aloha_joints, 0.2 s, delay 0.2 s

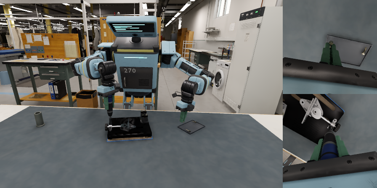R joints 107 20 -77 77 79 -97 -4, 578 -100 925, 0 0 -100, 86 -51 0, 31. L joints 74 54 -55 100 -109 89 -104, 497 317 816, 1 -10 -99, -61 79 -9, 4. Torso joints 414. Base. Camera 1337 122 1271, -94 -6 -33, -7 100 1
[1.298, 0.938, -0.959, 1.745, -1.895, 1.561, -1.818, 0.03, 1.863, 0.343, -1.351, 1.348, 1.384, -1.696, -0.066, 0.28, 0.414, 0.000, 0.000, 0.000]

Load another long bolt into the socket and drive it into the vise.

[1.139, 1.012, -0.786, 1.833, -1.594, 1.353, -1.597, 0.00, 1.932, 0.302, -1.302, 1.375, 1.437, -1.790, 0.005, 0.00, 0.414, 0.000, 0.000, 0.000]
